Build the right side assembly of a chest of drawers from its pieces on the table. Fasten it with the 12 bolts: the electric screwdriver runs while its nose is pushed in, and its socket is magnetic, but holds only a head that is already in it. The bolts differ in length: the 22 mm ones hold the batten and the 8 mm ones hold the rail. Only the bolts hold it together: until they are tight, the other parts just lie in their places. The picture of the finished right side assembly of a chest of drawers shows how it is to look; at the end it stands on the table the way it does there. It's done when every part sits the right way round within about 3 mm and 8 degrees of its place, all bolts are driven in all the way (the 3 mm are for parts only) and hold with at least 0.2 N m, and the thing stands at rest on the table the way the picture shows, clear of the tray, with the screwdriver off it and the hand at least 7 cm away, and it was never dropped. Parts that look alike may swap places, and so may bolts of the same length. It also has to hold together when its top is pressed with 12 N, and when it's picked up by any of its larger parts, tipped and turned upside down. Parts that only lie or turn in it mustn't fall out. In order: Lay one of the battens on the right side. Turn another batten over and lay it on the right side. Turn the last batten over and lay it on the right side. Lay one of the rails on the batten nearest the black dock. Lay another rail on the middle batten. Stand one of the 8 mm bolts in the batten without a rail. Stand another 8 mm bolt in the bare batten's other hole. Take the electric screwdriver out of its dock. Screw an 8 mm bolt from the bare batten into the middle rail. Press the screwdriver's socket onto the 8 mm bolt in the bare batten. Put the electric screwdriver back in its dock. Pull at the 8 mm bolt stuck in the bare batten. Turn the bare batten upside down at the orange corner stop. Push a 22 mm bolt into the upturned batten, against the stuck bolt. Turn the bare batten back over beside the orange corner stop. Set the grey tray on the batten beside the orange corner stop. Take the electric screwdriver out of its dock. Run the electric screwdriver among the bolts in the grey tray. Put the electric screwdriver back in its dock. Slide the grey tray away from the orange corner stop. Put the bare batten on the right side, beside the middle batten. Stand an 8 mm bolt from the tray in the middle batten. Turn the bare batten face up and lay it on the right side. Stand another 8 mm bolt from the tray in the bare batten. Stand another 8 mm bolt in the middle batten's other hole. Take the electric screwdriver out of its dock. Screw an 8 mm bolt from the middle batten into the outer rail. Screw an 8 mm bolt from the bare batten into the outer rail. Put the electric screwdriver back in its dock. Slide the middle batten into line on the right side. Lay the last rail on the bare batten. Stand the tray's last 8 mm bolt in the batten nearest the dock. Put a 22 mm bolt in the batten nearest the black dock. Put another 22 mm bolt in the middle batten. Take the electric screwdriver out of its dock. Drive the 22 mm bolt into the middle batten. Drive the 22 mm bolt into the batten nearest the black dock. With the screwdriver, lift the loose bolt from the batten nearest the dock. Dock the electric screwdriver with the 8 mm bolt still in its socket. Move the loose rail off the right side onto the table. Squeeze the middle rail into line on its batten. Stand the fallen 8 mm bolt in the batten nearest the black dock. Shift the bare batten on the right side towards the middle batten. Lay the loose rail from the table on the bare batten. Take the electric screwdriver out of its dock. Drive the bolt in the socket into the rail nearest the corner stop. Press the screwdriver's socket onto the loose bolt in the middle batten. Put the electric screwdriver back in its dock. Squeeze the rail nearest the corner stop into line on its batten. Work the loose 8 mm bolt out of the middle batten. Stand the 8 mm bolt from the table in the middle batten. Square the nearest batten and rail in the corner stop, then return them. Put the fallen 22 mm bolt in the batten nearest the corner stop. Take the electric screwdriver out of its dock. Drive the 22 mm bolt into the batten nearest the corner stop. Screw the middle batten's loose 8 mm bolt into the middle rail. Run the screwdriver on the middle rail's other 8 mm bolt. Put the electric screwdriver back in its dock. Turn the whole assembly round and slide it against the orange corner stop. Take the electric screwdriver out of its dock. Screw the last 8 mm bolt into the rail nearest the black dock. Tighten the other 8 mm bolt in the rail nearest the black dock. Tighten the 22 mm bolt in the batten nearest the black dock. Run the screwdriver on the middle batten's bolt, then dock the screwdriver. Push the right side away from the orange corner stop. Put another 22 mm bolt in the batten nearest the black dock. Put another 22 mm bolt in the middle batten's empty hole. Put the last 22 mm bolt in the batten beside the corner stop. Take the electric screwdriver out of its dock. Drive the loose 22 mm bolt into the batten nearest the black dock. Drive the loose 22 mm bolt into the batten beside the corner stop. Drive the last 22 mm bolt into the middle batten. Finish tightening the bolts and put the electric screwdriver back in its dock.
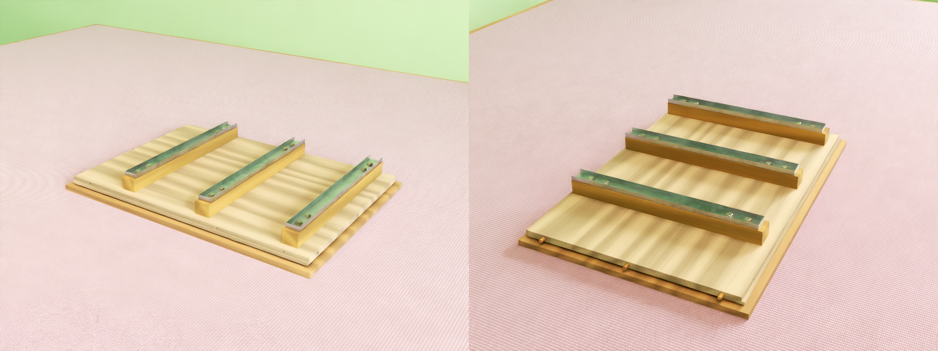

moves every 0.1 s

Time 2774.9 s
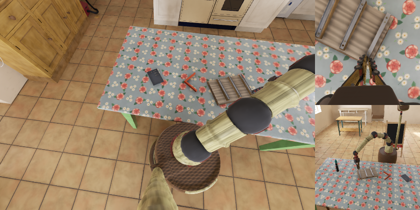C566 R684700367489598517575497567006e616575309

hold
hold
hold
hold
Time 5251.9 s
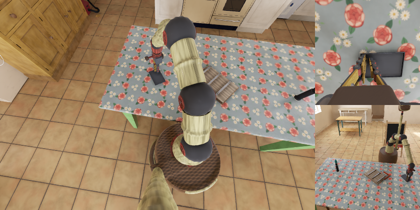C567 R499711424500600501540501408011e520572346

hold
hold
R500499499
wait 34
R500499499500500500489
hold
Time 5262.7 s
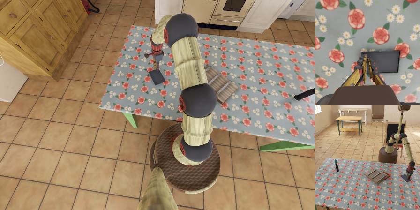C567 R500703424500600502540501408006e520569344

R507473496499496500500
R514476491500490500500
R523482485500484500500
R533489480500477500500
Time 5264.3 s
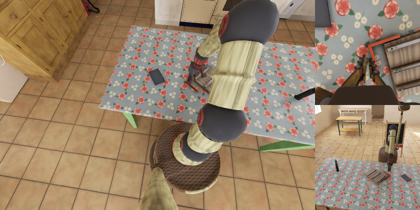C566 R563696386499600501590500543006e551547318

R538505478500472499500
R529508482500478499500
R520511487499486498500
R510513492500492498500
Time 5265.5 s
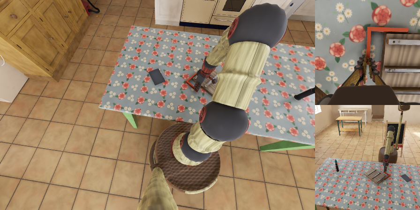C566 R577705378500600501569499572006e559550320

hold
hold
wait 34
R500500498
R500501498
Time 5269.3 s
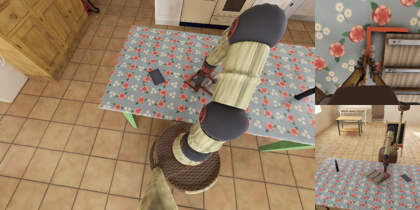C566 R577705378500600501569499572006e559550320

R499503498
R499502499
R499501499
hold
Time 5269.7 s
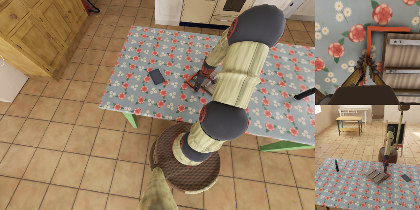C566 R577706378500600501569499572006e559551320

R500499499
R500498499500500500515
R500498499500500500506
hold
hold
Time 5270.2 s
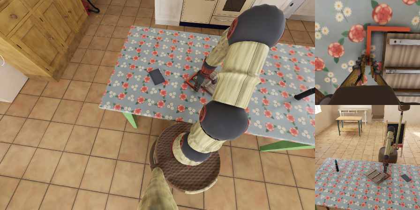C566 R577706378500600501569500572012e559551321

hold
hold
hold
R499497499
R499495499499500498500
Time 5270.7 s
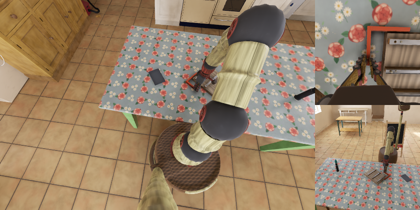C566 R577706378500600500569500572012e559551320

R499493499496500495500
R498493500492501492500
R497494501488502488500
R496495502484502484500
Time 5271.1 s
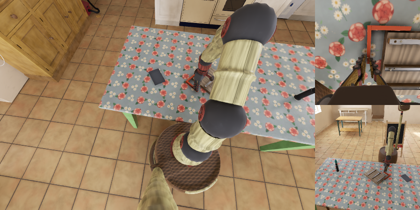C566 R577704378508599492570500571012e555552324

R496495503481502481500
R496497503479503480500
R496498502479503479500
R497499502478502479500
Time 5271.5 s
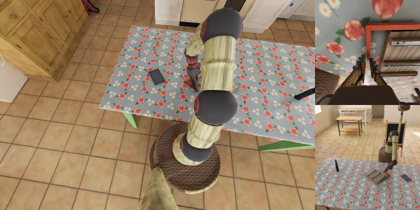C566 R575703379533588465573500569012e546563339

R497500501478501479500
R497502501478501480500
R498504500478501480500
R498505500480500482500
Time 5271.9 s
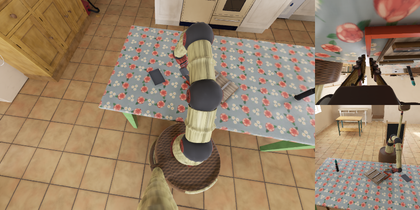C566 R574704380554560441574500567012e538585356

R499505499483500484500
R499502499487500487500
R499502498491500492500
R499500499495499496500
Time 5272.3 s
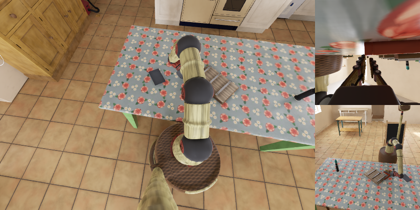C567 R574706380564531430574499567012e535602363

R500499499498499498500
R500499499499500499500
hold
hold
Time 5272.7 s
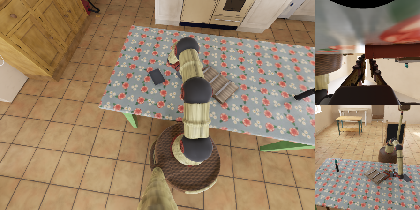C567 R574707380565528429574499567012e534604364

hold
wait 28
R500499499
R500500499
R500501499
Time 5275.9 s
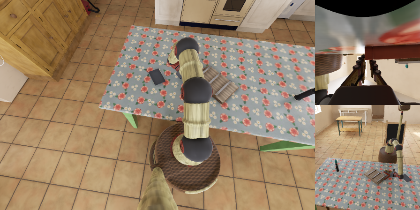C567 R574707380565528429574499567012e534604364

R500501499
R501501498
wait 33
R500498499500500500488
hold
hold
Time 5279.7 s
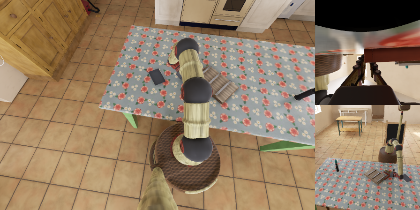C567 R575708380565528429574499567012e534605365

hold
hold
hold
hold
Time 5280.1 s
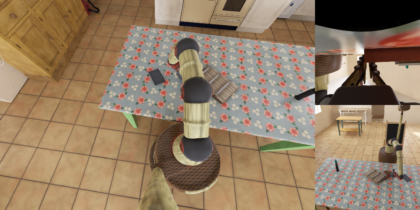C567 R575708380565528429574499567006e534605365

hold
hold
hold
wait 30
R499497499
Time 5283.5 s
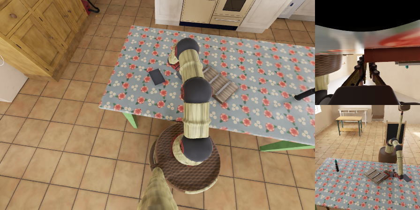C567 R575708380565528429574499567006e534605365

R499494499
R500489499
R500485500
R500480500
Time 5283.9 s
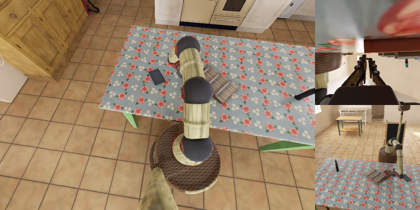C567 R575705380565528429574499567006e534602364

R499476500
R499474501503500502500
R500476502506500505500
R502480506510501509500
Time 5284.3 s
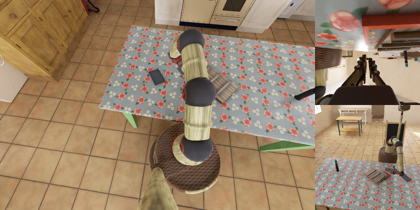C567 R575694381563536431574499568006e535592360

R503485509514501513500
R504490512519501517500
R506493514522501520500
R507494515524501522500
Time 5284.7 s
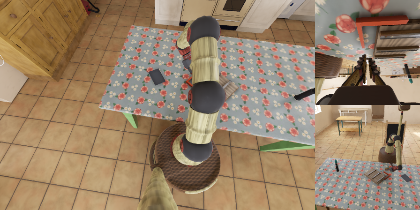C567 R576691387552563442575500567006e541574350

R507495515525500523500
R506496515525500523500
R505497514524500523500
R506498514524501523500
